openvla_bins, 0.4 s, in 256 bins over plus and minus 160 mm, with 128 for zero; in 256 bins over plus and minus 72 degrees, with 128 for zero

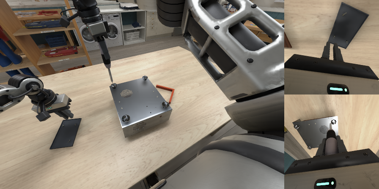R -155 -173 436, 11 66 75, -49 -62 62, 31. L -351 102 485, 9 64 76, -96 25 -10, 12. Base. Head -27 45. Camera 499, 0 -71 -71

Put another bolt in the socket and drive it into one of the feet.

126 139 159 128 126 126 2 124 152 158 126 131 139 28 128 128 128 128 128
